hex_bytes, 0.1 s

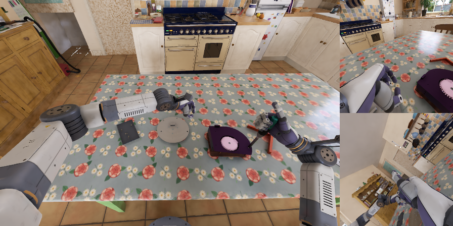R 315 362 296, -98 -17 -3, 1 -19 98, 0, tips 67 95 79, 22 44 76, 5 41 73, -11 38 70, -28 41 70. L 118 494 447, 50 85 -18, -38 2 -92, 5, tips 18 -33 107, 18 -61 108, 6 -44 74, -10 -40 66, -21 -39 60. Base. Camera 1391, 0 73 69, 100 0 0

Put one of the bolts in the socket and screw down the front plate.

7EC7FF7FA800800800FFF800800800800800800800800800800800800800800800800800800800800800F27800800800800800800800800800800800800800800800800800800
